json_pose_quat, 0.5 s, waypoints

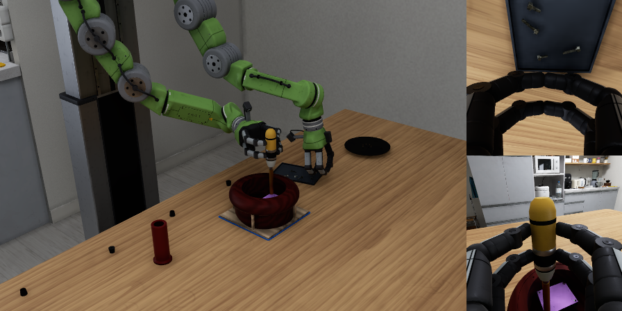R 558 59 198, 94 -35 1, -35 -94 -2, 22, tips 18 -20 145, 18 18 145, -18 19 145, -18 -19 145. L 564 290 28, 18 6 -98, -28 96 0, 0, tips 18 5 130, 18 -6 130, -18 -6 130, -18 6 130. Base. Camera 1526 -1045 883, -64 64 -43, 72 69 -4
{"right": {"position": [0.558, 0.059, 0.198], "rotation": [0.119, 0.691, -0.129, 0.701], "gripper": 0.022, "thumb": [0.018, -0.020, 0.145], "index": [0.018, 0.018, 0.145], "middle": [-0.018, 0.019, 0.145], "ring": [-0.018, -0.019, 0.145]}, "left": {"position": [0.564, 0.290, 0.028], "rotation": [0.095, -0.142, 0.985, 0.015], "gripper": 0.000, "thumb": [0.018, 0.005, 0.130], "index": [0.018, -0.006, 0.130], "middle": [-0.018, -0.006, 0.130], "ring": [-0.018, 0.006, 0.130]}, "base": [0.000, 0.000, 0.000]}

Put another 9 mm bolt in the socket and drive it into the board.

{"right": {"position": [0.557, 0.057, 0.194], "rotation": [0.122, 0.696, -0.126, 0.697], "gripper": 0.008, "thumb": [0.018, 0.007, 0.132], "index": [0.018, -0.021, 0.121], "middle": [-0.018, -0.022, 0.119], "ring": [-0.018, 0.021, 0.121]}, "left": {"thumb": [0.018, -0.003, 0.125], "index": [0.018, 0.007, 0.122], "middle": [-0.018, 0.008, 0.122], "ring": [-0.018, -0.008, 0.122]}}
